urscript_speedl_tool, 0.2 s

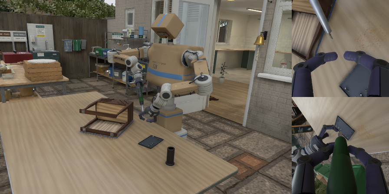R -19 418 1460, 16 70 -70, 20 67 72, 23, tips 0 -19 145, 0 20 146. L 14 542 1332, -36 77 53, 93 36 12, 10, tips 0 14 130, 0 -13 130. Base. Camera 654, 1 28 96, 100 -4 0

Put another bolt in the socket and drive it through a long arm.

speedl(in_tool([0.005, -0.006, -0.072, -0.10, 0.03, 0.01]), a=5) # right
rq_move(239) # right
set_thumb([0.000, 0.000, 0.000]) # right
set_index([0.000, 0.000, 0.000]) # right
speedl(in_tool([-0.055, 0.030, -0.005, -0.25, -0.27, 1.28]), a=5) # left
rq_move(235) # left
set_thumb([0.000, 0.000, 0.000]) # left
set_index([0.000, 0.000, 0.000]) # left
set_base([0.000, 0.000, 0.00])
